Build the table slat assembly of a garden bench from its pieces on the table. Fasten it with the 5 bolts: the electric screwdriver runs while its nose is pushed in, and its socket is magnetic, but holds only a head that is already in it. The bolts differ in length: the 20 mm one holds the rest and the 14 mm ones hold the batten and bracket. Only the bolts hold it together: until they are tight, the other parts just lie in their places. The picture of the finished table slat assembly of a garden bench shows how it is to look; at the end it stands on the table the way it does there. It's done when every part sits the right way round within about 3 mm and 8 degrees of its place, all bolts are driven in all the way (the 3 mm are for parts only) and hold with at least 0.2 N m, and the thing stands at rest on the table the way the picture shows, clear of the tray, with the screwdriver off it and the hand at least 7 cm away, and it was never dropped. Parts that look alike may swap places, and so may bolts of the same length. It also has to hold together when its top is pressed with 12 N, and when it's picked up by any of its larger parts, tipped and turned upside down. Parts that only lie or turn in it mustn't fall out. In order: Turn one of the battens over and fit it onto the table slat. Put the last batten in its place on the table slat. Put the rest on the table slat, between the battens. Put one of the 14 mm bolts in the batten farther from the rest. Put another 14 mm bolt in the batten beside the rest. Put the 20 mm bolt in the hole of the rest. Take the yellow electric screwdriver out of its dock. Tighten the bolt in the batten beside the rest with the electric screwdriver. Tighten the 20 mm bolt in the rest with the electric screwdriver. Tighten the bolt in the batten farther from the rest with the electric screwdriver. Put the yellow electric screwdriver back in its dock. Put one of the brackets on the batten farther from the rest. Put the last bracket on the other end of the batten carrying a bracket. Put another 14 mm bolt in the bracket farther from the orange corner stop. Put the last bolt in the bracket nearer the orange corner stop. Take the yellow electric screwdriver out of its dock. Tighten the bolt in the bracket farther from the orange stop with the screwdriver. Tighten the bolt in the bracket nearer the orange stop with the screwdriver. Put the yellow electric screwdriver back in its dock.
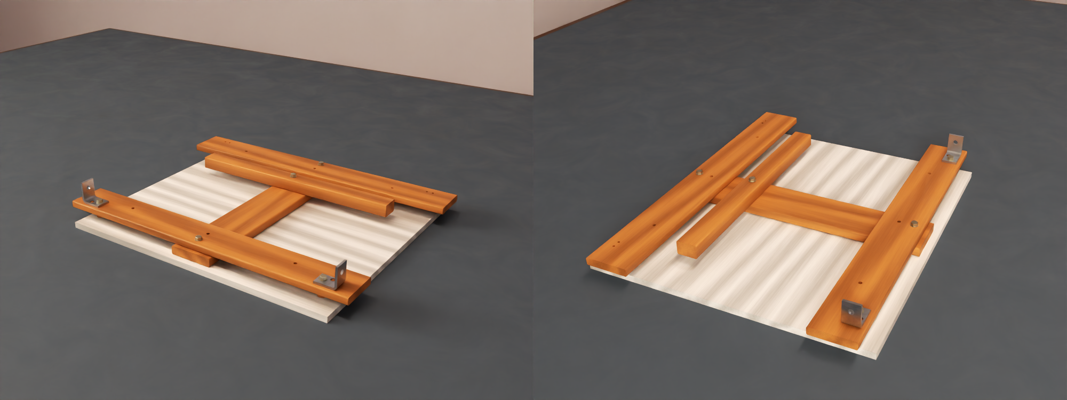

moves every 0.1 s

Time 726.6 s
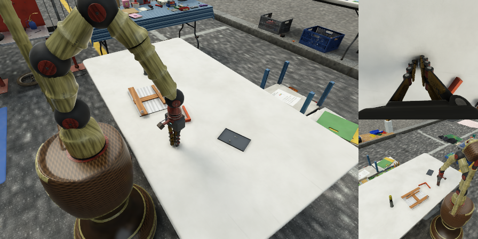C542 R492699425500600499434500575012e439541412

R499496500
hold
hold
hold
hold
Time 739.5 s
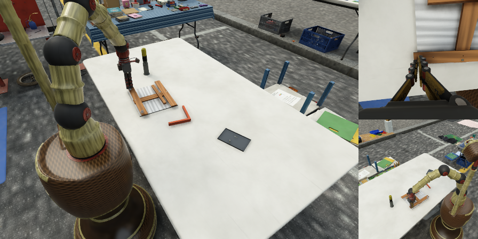C542 R412692545499600501542501409001e402551470

R500502498
R500498498
hold
hold
hold
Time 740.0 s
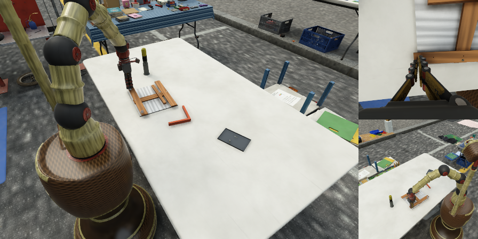C542 R412692545499600501542501409001e402551470

hold
hold
hold
hold
hold
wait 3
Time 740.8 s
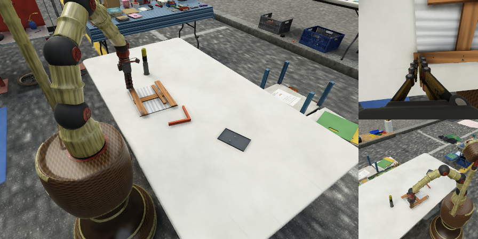C542 R412692545499600501542501409001e402551470

hold
hold
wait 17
R499498499500500499514
R499498499500500499503
hold
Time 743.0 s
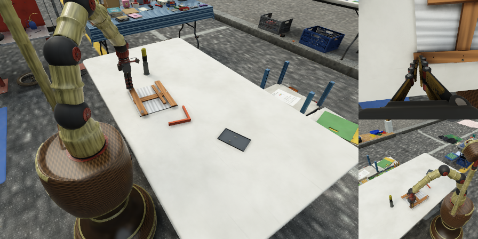C542 R412692545500600501542500409009e402551470

R500496499
R500493499500500500512
R500486499
R499482498
R499482499
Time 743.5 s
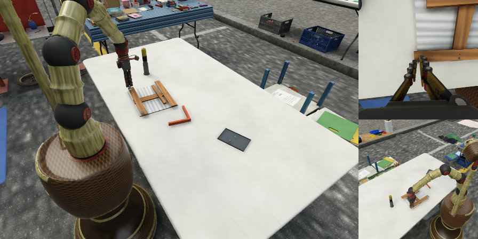C542 R412687545500600501542501409008e402549467

R500486499
R500492499
hold
hold
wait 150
R500498499500500500503
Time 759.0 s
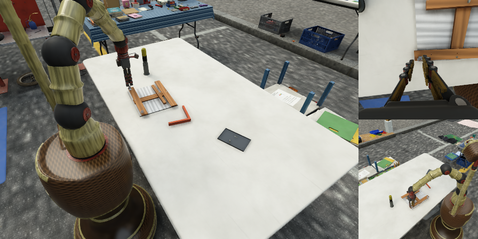C542 R412685545500600500542500409026e402548466

R503498496500501500503
R508497492500502500503
R518496483501503500503
R528495475500505500495
R535494469500506500500
